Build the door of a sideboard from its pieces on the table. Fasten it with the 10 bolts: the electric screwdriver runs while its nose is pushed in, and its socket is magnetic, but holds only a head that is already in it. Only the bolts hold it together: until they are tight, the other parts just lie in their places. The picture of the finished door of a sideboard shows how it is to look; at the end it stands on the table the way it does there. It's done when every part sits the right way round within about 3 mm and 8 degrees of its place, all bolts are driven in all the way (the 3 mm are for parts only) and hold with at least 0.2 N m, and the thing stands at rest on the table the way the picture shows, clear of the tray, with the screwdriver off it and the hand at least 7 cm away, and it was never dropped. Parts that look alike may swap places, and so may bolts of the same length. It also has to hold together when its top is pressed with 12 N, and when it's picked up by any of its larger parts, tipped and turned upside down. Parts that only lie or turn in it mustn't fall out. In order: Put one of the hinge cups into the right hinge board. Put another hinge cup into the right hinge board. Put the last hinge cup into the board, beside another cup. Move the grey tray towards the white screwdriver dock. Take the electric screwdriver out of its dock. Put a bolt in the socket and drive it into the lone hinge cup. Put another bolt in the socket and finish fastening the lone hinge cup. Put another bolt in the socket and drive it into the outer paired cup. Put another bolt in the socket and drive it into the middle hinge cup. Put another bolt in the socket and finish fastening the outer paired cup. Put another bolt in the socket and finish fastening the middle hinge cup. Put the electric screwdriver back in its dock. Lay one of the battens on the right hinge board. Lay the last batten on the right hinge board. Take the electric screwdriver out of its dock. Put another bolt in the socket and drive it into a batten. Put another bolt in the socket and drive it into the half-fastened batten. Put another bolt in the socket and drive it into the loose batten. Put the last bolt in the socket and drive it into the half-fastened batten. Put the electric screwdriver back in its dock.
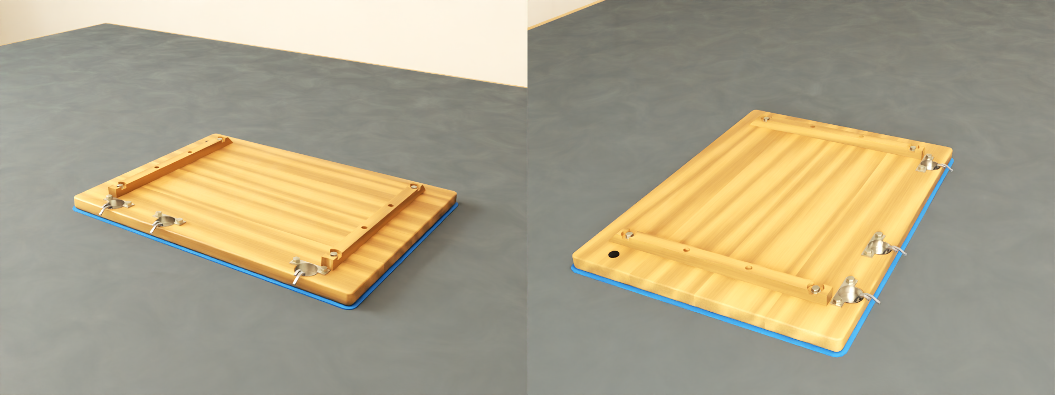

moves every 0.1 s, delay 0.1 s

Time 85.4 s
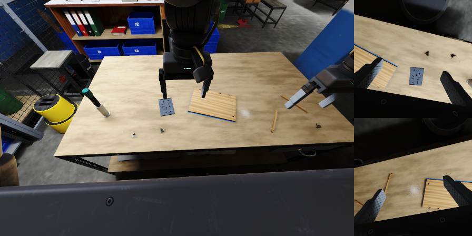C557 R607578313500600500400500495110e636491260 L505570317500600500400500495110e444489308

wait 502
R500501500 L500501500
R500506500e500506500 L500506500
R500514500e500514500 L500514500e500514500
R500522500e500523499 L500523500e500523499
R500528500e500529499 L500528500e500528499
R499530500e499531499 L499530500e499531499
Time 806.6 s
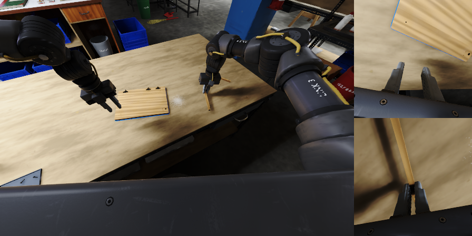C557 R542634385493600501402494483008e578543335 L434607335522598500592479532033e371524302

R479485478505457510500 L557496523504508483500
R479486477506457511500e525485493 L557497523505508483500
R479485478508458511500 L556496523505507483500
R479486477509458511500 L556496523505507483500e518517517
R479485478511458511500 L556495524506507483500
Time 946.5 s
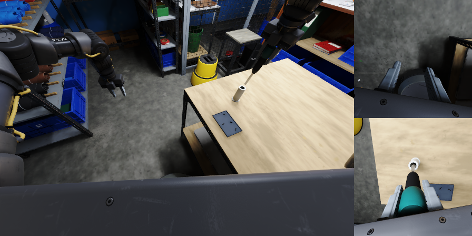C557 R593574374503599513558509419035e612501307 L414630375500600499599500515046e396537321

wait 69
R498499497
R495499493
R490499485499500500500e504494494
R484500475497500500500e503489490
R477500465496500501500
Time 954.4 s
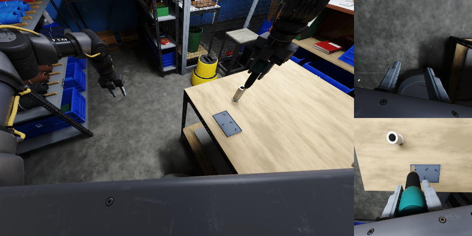C557 R576576348502600505558503418035e615496300 L414630375500600499599500515046e396537321

R478501467496500501500
R485501478
R491500487498500501500
R496499494
hold
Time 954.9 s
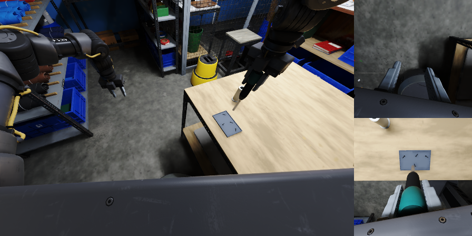C557 R567577336500600500558500418035e615493298 L414630375500600499599500515046e396537321

hold
hold
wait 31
R501499498 L502500501 B500500494
R506499496500501500500 L508500504500502500500 B500500484
R514499492500503500500 L519499509500503500500 B500500471
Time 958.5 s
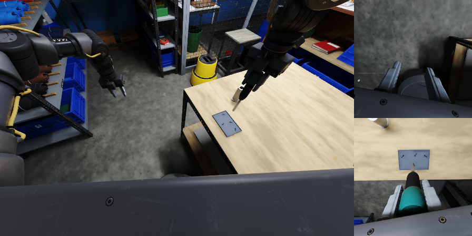C557 R568577335501600500558499418035e615493299 L415630375500600499599500515046e396537320

R521499488500505500500 L528499513500505500500 B500500459
R523499486500506501500 L532499514500505501500 B500500449
R522499485500505500500 L530499513500505501500 B500500441
R518499486500505500500e516502484 L527499512501505500500 B500500433
R516499487500504500500 L524499510501505500500 B500500426
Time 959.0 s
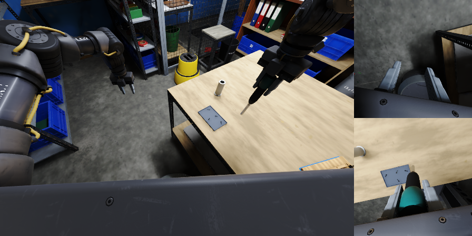C557 R578577329500600500550500413035e625496291 L429630382500600499600500506046e412539326

R514498488500504500500 L521499508500504500500 B500500421
R512499491500503500500 L517499506500503500500 B500500420
R507499494 L511500504 B500500419
R503498496500501499500 L505500502 B500500419
R499498498 L500500500 B500500423
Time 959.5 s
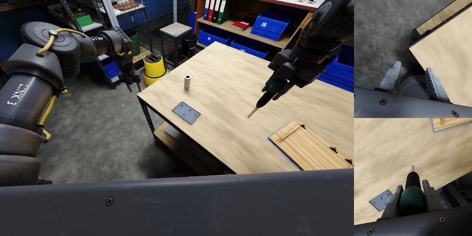C557 R583577325500600500546500411035e629497286 L436630385500600499600500501046e420541328

R496498501500499500500 L495500498 B500500428
R493499505500498500500 L490500496500498500500 B500500435
R490498507500498500500 L485500494500497500500 B500500443
R486498509500497500500 L480500492500497500500 B500500451
R483498510500496500500 L476500490500496500500 B500500463
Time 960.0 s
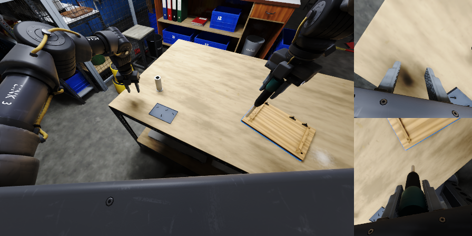C557 R580577327500600500548500412035e626497291 L432630383500600499600500504046e415540326

R481499512500495500500 L472499488500495500500 B500500474
R479499514500495500500 L469500487500495500500 B500500486
R477498514500495500500 L469500486500495499500
R479498512501495500500 L472500486500495499500
R484498509501496500500e485494509 L479500488500496500500
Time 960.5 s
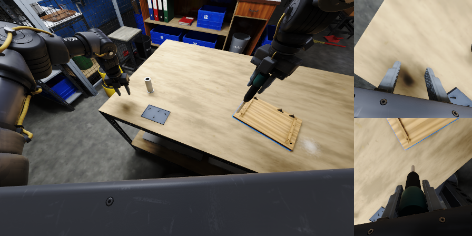C557 R570577334500600500556500417035e618494297 L417630377500600499599500513046e399538322

R492499504 L488500492500498500500
R497499502500499500500 L496499497
hold
hold
hold
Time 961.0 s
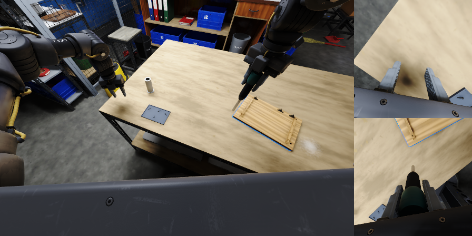C557 R567577336500600500558500418035e615493299 L414630375500600499599500515046e395538321

hold
hold
hold
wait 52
L502499499500497500465
L505499497500492500500
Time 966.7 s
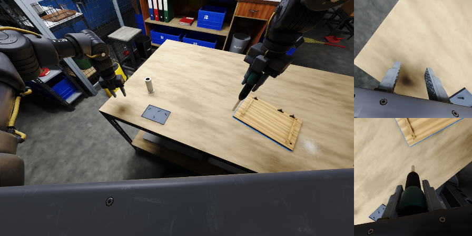C557 R567577336500600500558500418035e615493299 L414630375500600499599500515046e396538321

L512498493500483500500
L519497490500472500500
L526496486500462500500
L532496483500453500500e502498501
L535495481500448500500e506492502
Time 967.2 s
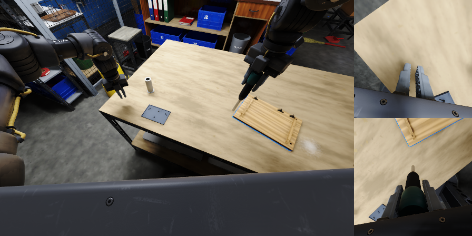C557 R567577336500600500558500418035e615493299 L421629371500600500587500549011e395539321

L536495480500446500500e510489503
L537496479499445500500e511493503
L537498479499444500500e513494504
L536501479499445500500e514499505
L536503480500445500500e516499506
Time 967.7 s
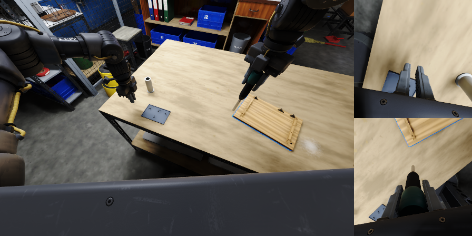C557 R567576336500600500558500418035e615493298 L439627361500600500513501599011e399535322

L536506480500444500500e518503507
L537506481500445500500e520504507
L536508480500447499500e521505507
L533508482500451499500
L528508484500458500500
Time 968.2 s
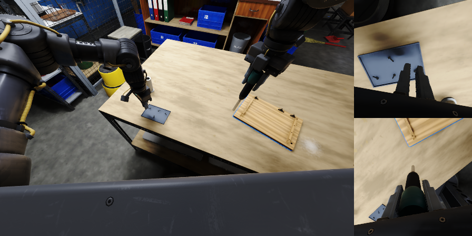C557 R567576336500600500558500418035e615493298 L459630351500600500422500562011e410537326

L521511488499467500500
L514509492500478500500
L507508497500489499500
L502505498
hold
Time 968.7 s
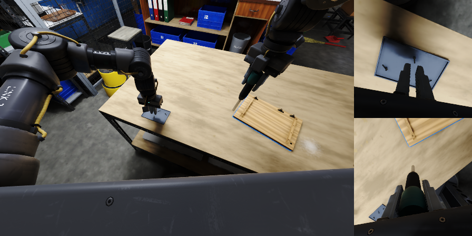C557 R567577336500600500558500418035e615493298 L467634346500600500403500525011e414543327

L499500500500500500500
hold
hold
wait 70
L500502500
L500505500e502500501
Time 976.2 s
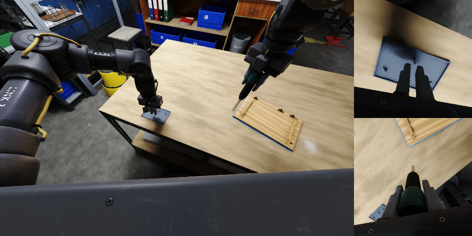C557 R567577336500600500558500418035e615493298 L467635346500600500403500524011e414543327

Re500499501 L499508500
L499510500
L498511499
L499507501
L500507500
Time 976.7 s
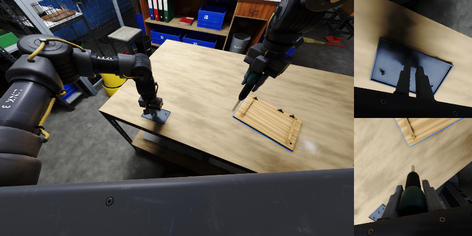C557 R567577336500600500558500418035e615494299 L467639346500600499403500524011e415546327

L500507500
L500505500
L500504500
hold
L500501499
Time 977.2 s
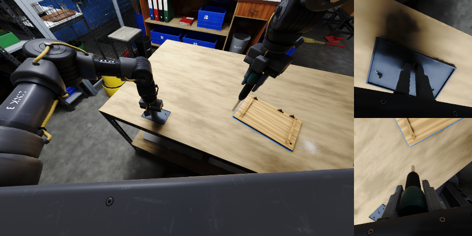C557 R567577336500600500558500418035e615494299 L467643347500600499403500524011e415549328

hold
hold
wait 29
L500501499500500500489
hold
hold
